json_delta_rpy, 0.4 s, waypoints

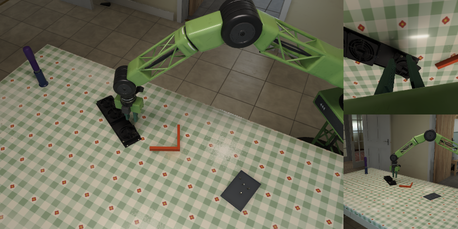R 1037 -224 63, 0 0 -100, -85 53 0, 28. Base. Camera 1068 584 1084, -16 -60 -78, -97 25 0

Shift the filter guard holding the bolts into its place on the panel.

{"arm": {"position": {"x": 4.4, "y": 4.4, "z": -0.7}, "rotation": {"roll": -1.0, "pitch": 2.7, "yaw": -5.3}, "grip": 0.31}}
